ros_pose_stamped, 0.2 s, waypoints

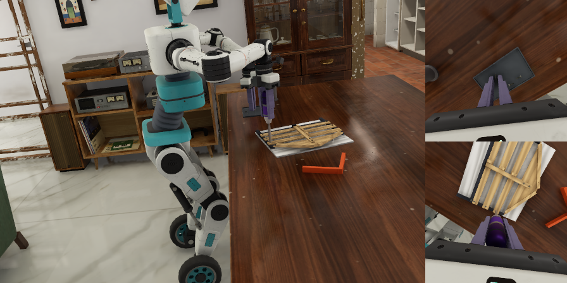R 330 -342 140, 0 -1 -100, 27 -96 1, 35. L 407 146 16, 0 0 -100, -64 -77 0, 12. Base. Camera -128 -1794 663, 14 92 -37, 97 -20 -13
right_pose: {position: {x: 0.3296, y: -0.3421, z: 0.1403}, orientation: {x: 0.991, y: 0.135, z: -0.003, w: 0.005}}
right_gripper: {position: 0.0352}
left_pose: {position: {x: 0.4070, y: 0.1462, z: 0.0158}, orientation: {x: -0.939, y: 0.343, z: -0.001, w: 0.000}}
left_gripper: {position: 0.0121}
base: {forward: 0.0000, left: 0.0000, turn_left: 0.000}

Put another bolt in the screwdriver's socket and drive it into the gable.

right_pose: {position: {x: 0.3297, y: -0.3419, z: 0.1366}, orientation: {x: 0.991, y: 0.134, z: -0.001, w: 0.001}}
right_gripper: {position: 0.0004}
left_pose: {position: {x: 0.4073, y: 0.1459, z: 0.0156}, orientation: {x: -0.939, y: 0.343, z: 0.000, w: 0.000}}
